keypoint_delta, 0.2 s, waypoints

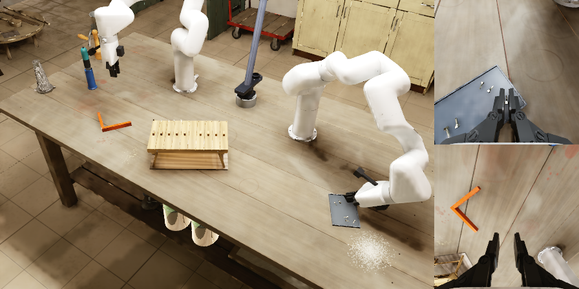R -460 927 1584, 0 100 0, 19 0 98, 24. L 497 1095 976, -53 69 49, 67 -1 74, 6. Camera 1126, 0 65 76, 100 0 0

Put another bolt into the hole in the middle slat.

R500500500 L499494501497501495505501503
